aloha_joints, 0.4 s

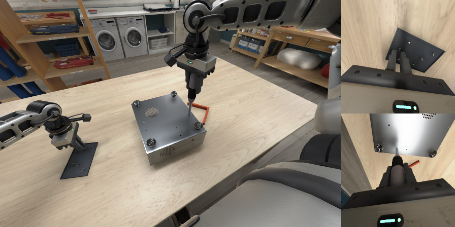R joints 130 56 -124 111 -76 88 -57, 409 -285 255, 4 -13 -99, 96 28 0, 31. L joints 73 29 -88 68 -102 78 -58, 534 184 29, 0 0 -100, -99 15 0, 12. Torso joints 386. Base. Head -27 45. Camera 112 -38 501, 63 -33 -71, -46 -89 0
[1.269, 0.508, -1.542, 1.195, -1.778, 1.367, -1.020, 0.11, 2.273, 0.973, -2.159, 1.946, -1.329, 1.528, -1.003, 0.28, 0.386, 0.000, 0.000, 0.000, -0.479, 0.787]

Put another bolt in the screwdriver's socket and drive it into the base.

[1.269, 0.508, -1.542, 1.195, -1.778, 1.367, -1.020, 0.11, 2.275, 0.986, -2.157, 1.954, -1.327, 1.531, -1.006, 0.01, 0.386, 0.000, 0.000, 0.000, -0.478, 0.787]
